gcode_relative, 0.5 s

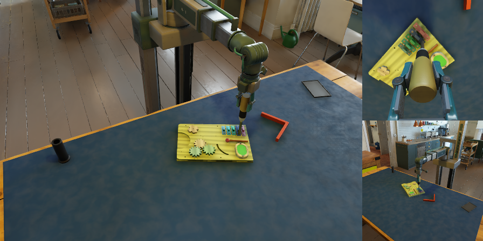R 680 -6 187, 0 1 -100, 94 35 0, 34. Base. Camera 1320 -602 872, -66 33 -67, 45 90 0

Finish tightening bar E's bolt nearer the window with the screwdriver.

G91 G1 X-2.3 Y0.1 Z3.6 A-0.2 B-0.5 C0.0 S24.5
